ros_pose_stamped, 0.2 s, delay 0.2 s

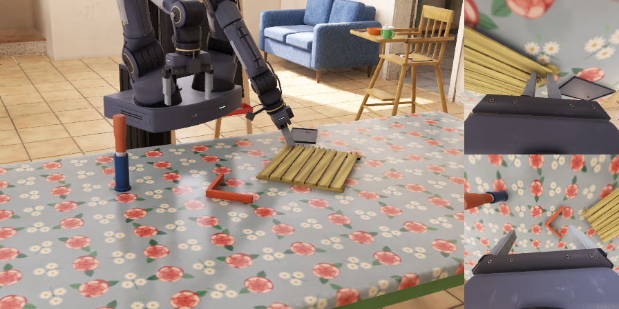R 433 -372 1022, 0 0 -100, 34 94 0, 110. L 469 76 791, 31 30 -90, -74 67 -3, 21. Base. Camera 1514 -1470 1446, -60 72 -36, 76 65 2
right_pose: {position: {x: 0.4331, y: -0.3723, z: 1.0221}, orientation: {x: 0.173, y: 0.985, z: 0.001, w: 0.001}}
right_gripper: {position: 0.1099}
left_pose: {position: {x: 0.4688, y: 0.0757, z: 0.7909}, orientation: {x: -0.401, y: 0.889, z: 0.077, w: 0.209}}
left_gripper: {position: 0.0209}
base: {forward: 0.0000, left: 0.0000, turn_left: 0.000}

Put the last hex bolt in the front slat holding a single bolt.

right_pose: {position: {x: 0.4330, y: -0.3721, z: 1.0222}, orientation: {x: 0.173, y: 0.985, z: 0.001, w: 0.001}}
right_gripper: {position: 0.1100}
left_pose: {position: {x: 0.4641, y: 0.0750, z: 0.8071}, orientation: {x: -0.401, y: 0.889, z: 0.075, w: 0.206}}
left_gripper: {position: 0.0122}
base: {forward: 0.0001, left: 0.0001, turn_left: 0.000}
